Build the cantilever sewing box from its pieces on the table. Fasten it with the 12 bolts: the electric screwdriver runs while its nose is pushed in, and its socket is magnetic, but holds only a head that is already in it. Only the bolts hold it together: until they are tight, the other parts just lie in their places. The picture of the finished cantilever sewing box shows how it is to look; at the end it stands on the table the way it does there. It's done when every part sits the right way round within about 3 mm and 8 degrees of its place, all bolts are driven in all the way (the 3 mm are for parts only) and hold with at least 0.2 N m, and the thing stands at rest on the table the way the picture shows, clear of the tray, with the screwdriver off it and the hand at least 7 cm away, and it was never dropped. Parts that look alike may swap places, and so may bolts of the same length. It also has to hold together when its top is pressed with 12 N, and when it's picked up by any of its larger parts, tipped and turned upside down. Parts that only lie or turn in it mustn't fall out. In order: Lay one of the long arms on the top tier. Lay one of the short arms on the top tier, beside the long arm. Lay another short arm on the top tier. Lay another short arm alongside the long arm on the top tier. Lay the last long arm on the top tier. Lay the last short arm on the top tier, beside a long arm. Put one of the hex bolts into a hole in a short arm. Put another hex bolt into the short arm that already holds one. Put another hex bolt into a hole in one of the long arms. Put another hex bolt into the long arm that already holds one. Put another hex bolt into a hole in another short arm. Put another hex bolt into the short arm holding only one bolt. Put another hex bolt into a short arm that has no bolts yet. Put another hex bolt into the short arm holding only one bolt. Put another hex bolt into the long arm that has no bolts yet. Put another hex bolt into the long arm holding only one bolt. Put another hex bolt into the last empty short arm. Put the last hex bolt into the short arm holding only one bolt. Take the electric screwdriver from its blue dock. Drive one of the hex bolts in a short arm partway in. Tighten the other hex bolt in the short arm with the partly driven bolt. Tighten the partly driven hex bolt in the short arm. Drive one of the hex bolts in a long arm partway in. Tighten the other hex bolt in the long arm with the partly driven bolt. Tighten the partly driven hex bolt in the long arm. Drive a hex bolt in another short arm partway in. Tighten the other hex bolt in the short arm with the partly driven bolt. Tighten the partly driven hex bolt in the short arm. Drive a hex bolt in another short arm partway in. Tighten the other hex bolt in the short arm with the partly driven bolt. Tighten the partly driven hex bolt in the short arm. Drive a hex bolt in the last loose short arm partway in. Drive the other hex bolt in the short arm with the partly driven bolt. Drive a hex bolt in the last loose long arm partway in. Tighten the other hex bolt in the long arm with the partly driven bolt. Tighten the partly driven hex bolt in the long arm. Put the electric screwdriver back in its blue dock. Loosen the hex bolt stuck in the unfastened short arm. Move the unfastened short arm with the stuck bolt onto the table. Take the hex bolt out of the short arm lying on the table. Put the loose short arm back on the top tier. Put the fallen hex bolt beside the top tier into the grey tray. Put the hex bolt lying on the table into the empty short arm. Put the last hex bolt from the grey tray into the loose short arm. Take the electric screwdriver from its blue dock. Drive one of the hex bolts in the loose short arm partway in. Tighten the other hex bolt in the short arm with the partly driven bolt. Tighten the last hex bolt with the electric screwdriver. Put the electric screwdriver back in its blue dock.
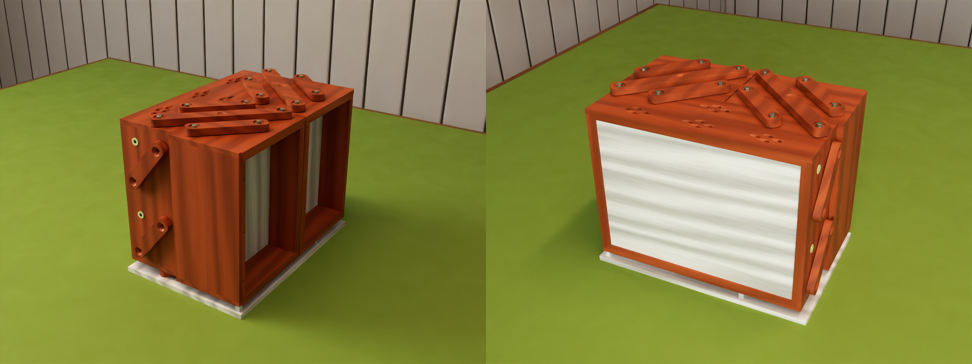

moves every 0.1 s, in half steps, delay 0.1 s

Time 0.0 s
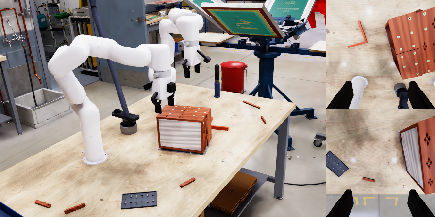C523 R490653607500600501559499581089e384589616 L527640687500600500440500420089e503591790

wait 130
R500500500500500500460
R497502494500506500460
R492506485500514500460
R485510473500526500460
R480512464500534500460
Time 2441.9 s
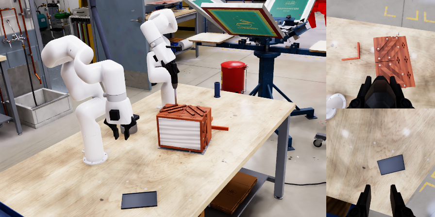C523 R447658557501600500598499479034e378589639 L503632677546586477455501411032e487594797

hold
L502506502
L502500500
L502498498
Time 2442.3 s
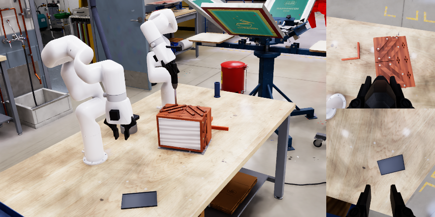C523 R447658557501600500598499479034e378589639 L503631677546586477455501411032e487594797

L500500498
hold
L500500500
hold
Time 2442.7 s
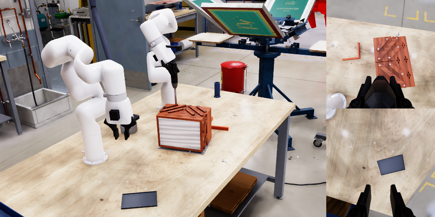C523 R447658557501600500598499479034e378589639 L503631677546586478455501411032e487594796

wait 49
L500502500
L500504502
L500506502
L500510504
L500512502
L500512502
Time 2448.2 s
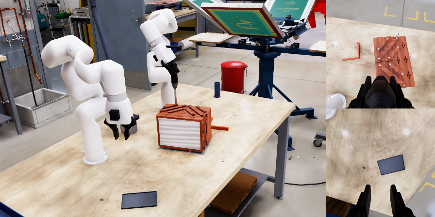C523 R447658557501600500598499479034e378589639 L503631677546586477455501411032e487594797

L500512502
hold
hold
hold
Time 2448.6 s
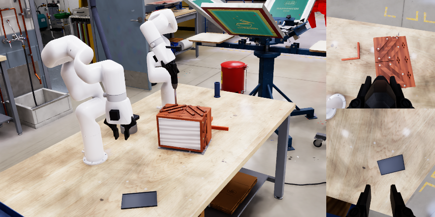C523 R447658557501600500598499479034e378589639 L503632678546586477455501411032e487594797

L502510502
hold
L502506500
L502500500
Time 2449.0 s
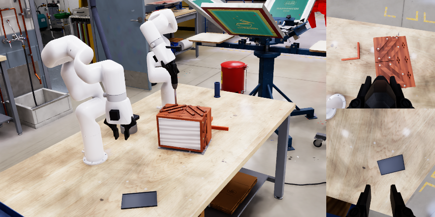C523 R447658557501600500598499479034e378589639 L503632678546586477455501411032e487594797

L500496498
L500496498
L500496498
hold
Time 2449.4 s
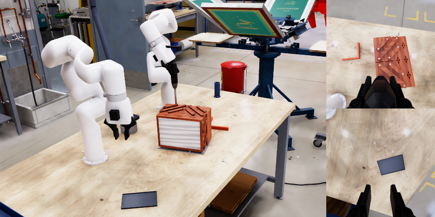C523 R447658557501600500598499479034e378589639 L503631677546586478455501411032e487594796

hold
hold
hold
hold
